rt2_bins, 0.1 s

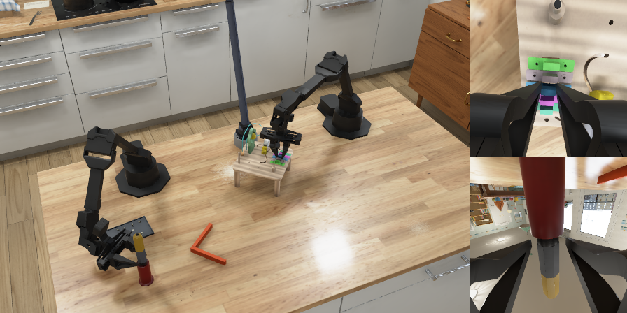R 540 -587 106, 73 67 9, -68 74 0, 44. L 264 31 115, 0 2 -100, -66 -75 -1, 17. Camera 1589 -671 1310, -73 28 -63, 37 93 -1

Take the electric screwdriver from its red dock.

0 129 128 128 128 128 128 83 128 128 128 128 128 128 208
